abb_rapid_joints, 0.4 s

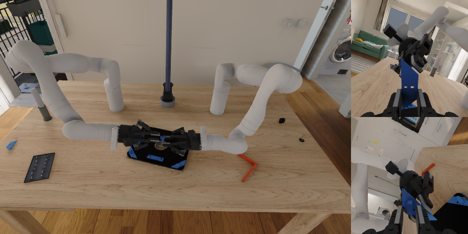R joints -28 64 -42 103 -58 53 80, 502 -44 193, -6 98 -16, 42 -12 -90, 19. L joints -15 68 -23 106 -81 70 148, 493 14 160, 0 -100 0, -94 0 35, 21. Camera 1072 28 783, -77 2 -64, 0 100 4
T_ROB_R: MoveAbsJ [-28.2,63.9,-41.8,102.6,-58.2,52.9,80.1], vmax, fine, tool0;
T_ROB_R: g_MoveTo 18.5;
T_ROB_L: MoveAbsJ [-15.1,68.0,-23.4,105.5,-80.8,69.9,148.4], vmax, fine, tool0;
T_ROB_L: g_MoveTo 21.3;

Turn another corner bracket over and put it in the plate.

T_ROB_R: MoveAbsJ [-27.5,64.2,-42.3,102.7,-58.9,51.8,81.0], vmax, fine, tool0;
T_ROB_L: g_MoveTo 0.0;
